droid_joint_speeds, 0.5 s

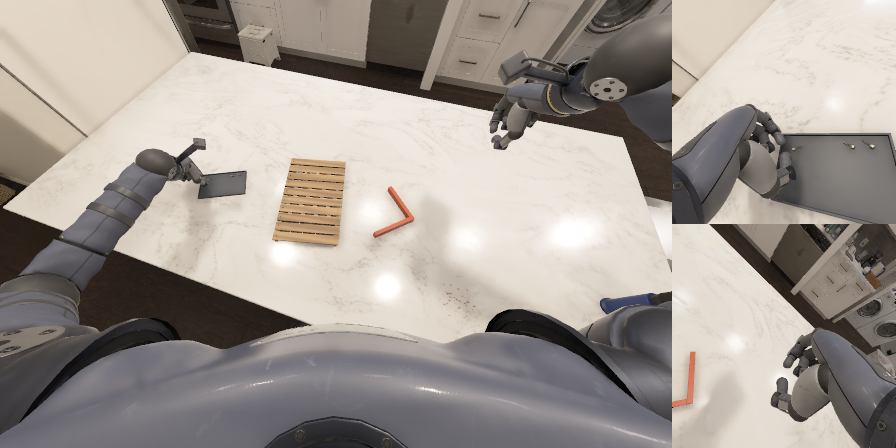R joints 72 76 -56 128 64 -87 60, 471 -329 275, 0 0 -100, 98 -21 0, 6, tips 18 32 106, 18 63 108, 6 43 74, -10 40 66, -21 39 60. L joints 26 52 -31 89 29 -62 64, 591 417 19, 10 -14 -98, -82 -58 0, 4, tips 18 -34 107, 18 -61 108, 6 -44 74, -10 -40 66, -21 -39 60. Torso joints 665. Base. Camera 114 -2 597, 47 -1 -89, -2 -100 0

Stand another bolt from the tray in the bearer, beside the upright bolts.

[0.00, 0.00, 0.00, 0.00, 0.00, 0.00, 0.00, 0.93, 0.000, 0.000, 0.000, 0.000, 0.000, 0.000, 0.000, 0.000, 0.000, 0.000, 0.000, 0.000, 0.000, 0.000, 0.000, 0.03, -0.10, -0.04, -0.11, -0.06, 0.05, -0.02, 0.96, 0.000, 0.000, 0.000, 0.000, 0.000, 0.000, 0.000, 0.000, 0.000, 0.000, 0.000, 0.000, 0.000, 0.000, 0.000, 0.000, 0.000, 0.000, 0.000]
